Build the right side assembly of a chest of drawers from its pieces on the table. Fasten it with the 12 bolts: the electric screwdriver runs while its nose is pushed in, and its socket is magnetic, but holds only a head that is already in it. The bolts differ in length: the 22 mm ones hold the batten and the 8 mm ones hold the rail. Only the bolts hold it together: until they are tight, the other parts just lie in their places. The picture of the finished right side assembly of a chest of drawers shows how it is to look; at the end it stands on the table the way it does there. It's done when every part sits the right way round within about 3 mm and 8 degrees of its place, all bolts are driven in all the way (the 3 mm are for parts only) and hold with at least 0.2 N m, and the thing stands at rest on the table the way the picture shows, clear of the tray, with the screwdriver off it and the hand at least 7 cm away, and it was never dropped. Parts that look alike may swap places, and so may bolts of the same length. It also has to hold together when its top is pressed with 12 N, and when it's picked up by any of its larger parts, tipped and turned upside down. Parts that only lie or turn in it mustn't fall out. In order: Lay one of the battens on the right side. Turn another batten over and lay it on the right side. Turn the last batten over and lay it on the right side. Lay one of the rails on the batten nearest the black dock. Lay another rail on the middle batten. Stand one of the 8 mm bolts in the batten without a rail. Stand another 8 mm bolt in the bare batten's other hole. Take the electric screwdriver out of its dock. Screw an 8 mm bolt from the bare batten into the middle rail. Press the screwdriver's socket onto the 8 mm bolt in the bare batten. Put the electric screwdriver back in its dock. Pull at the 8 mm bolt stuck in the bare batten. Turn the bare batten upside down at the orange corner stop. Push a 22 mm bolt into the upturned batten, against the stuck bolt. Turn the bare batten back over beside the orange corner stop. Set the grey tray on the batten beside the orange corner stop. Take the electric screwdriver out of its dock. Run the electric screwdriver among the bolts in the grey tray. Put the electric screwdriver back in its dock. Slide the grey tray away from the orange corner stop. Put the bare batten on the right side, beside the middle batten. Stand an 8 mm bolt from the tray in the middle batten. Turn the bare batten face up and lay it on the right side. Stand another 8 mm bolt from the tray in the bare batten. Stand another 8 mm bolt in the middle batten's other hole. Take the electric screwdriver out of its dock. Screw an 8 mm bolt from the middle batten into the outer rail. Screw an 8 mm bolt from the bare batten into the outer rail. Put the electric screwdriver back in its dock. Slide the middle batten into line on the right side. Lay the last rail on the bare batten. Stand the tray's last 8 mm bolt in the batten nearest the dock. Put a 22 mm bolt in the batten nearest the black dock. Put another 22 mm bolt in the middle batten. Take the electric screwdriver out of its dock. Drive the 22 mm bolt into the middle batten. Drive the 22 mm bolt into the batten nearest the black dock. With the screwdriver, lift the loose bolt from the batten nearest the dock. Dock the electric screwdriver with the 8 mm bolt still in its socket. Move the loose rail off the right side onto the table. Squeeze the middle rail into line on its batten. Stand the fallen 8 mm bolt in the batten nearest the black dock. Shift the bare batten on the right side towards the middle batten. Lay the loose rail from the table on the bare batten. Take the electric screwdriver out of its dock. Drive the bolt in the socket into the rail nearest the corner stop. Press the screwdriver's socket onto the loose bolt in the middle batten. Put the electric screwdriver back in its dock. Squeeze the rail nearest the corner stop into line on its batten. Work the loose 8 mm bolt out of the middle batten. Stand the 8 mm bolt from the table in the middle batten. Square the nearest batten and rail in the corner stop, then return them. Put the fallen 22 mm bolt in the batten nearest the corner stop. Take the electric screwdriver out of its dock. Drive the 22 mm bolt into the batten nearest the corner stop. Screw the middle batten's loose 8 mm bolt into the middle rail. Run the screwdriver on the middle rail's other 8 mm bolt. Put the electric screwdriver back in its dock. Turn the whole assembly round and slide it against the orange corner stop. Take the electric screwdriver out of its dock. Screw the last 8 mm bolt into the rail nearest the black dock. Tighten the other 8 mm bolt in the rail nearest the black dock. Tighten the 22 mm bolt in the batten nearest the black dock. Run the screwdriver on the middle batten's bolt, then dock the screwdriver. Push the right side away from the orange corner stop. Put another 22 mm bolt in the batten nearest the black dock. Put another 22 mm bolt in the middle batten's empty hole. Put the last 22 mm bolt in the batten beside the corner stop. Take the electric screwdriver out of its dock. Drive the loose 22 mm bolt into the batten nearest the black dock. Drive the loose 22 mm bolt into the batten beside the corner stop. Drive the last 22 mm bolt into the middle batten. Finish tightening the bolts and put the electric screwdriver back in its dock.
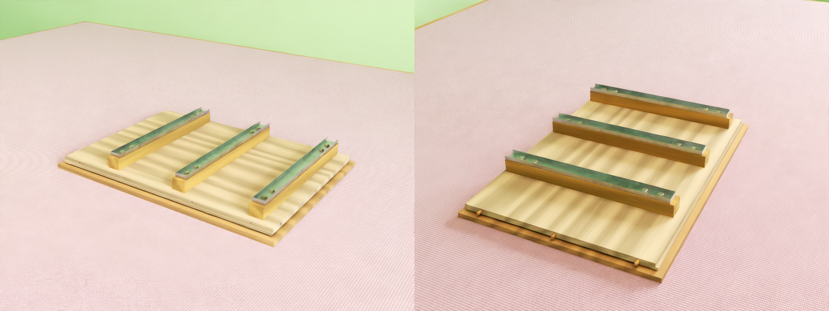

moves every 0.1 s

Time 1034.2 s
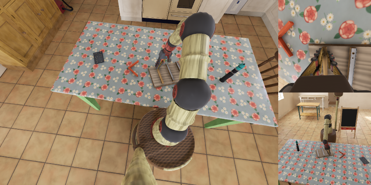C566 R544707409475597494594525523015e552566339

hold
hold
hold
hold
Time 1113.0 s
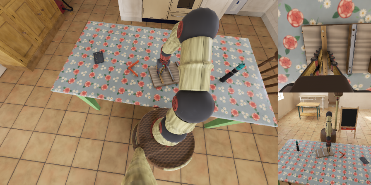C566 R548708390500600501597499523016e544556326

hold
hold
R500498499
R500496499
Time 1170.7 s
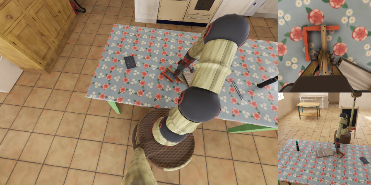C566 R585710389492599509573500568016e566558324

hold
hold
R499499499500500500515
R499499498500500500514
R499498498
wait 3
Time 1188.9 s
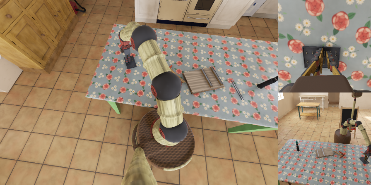C567 R471712429500600501466499594011e506584348

R501500498
hold
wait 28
R501498499500500500489
hold
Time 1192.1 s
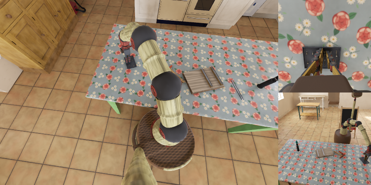C567 R471713429500600501466499594011e506584348

hold
hold
hold
hold
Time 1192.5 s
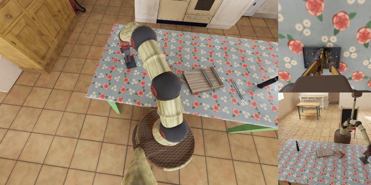C567 R471713429500600501466499594006e506584348

hold
hold
hold
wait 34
R502496500
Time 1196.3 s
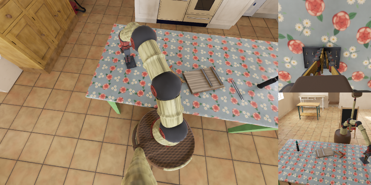C567 R471713429500600501466499594006e506584348

R502493500
R501488499
R500482499
R501476499
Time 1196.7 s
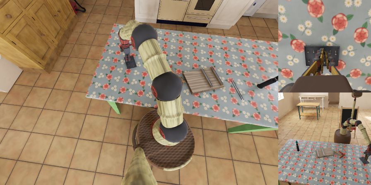C567 R471708429500600501466499594006e506581347

R503472498500501500500
R509473495500503500500
R517477491499505500500
R526483486499508500500
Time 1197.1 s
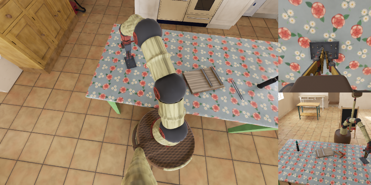C567 R476698427500600501471499596006e510574343

R535488481500511500500
R543493477500514500500
R548496475499516500500
R549499474499517500500
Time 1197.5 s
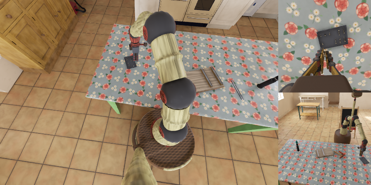C566 R494696418499600501492498600006e518564337

R549500474499517499500
R549500473499516499500
R549499473500516499500
R550499473500517499500
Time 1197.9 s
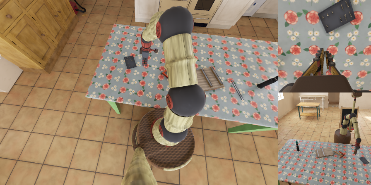C566 R515696407500600502517498599006e529557330

R551499473499517499500
R551499473499516500500
R550499473500516499500
R549499473500517499500
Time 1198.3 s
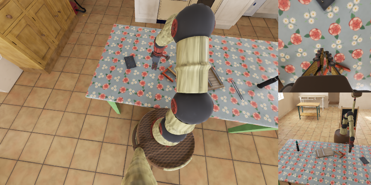C566 R536697396500600502541498591006e538552323

R548500474500517499500
R548501474499516499500
R549500473499516499500
R548500473499516499500
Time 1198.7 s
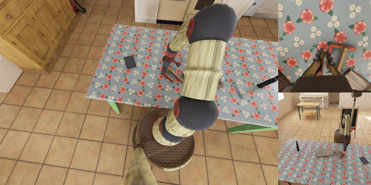C566 R557697385499600501562499579006e548549317

R544502474500515499500
R537505479500512499500
R527509484499509499500
R517511491499506499500
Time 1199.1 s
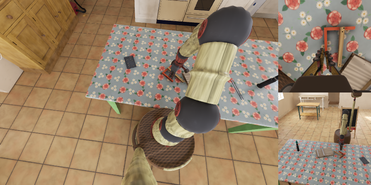C566 R571700378499600501573500568006e555549314

R508513495500503499500
R502512498
R500509499
R499504499
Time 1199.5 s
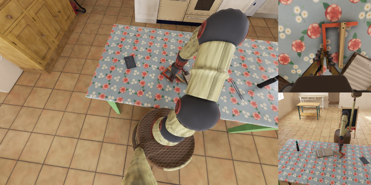C566 R573706376500600501575499566006e556551317

R499501499
hold
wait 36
R500499499
hold
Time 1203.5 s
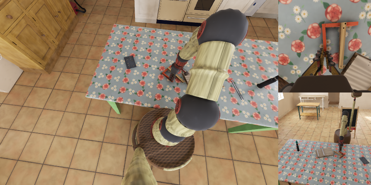C566 R573706376500600501575499566006e556552317

R500500499
R500501499
R500503499
R500502499
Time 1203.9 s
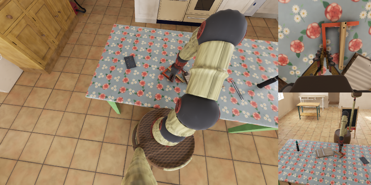C566 R573708377500600501575499566006e557552318

R499502499
hold
R499500498
hold
R499499499500500500514
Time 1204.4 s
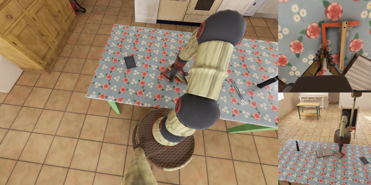C566 R573709376500600501575499566006e557553319

R499498499500500500506
hold
hold
hold
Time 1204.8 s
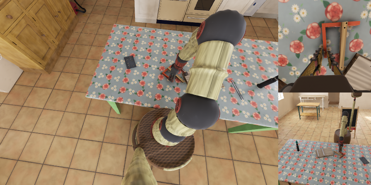C566 R573709377500600501575499566021e557553319

R499497499
R499496499499500498500
R498494500496500496500
R498493501492500493500
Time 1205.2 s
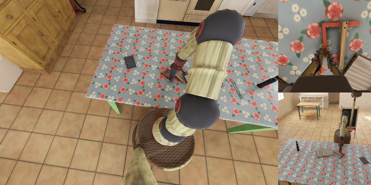C566 R572708377503600498575499566012e556553319

R498493501488500490500
R497494502484499486500
R497496503481499482500
R497496504479499480500
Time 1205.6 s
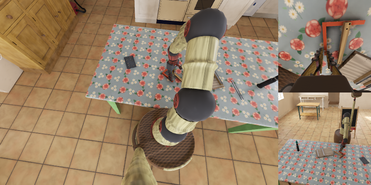C566 R571706378522595477574499567012e549558329

R497498502478499480500
R497498502478499480500
R497500501478499480500
R497501501478499480500
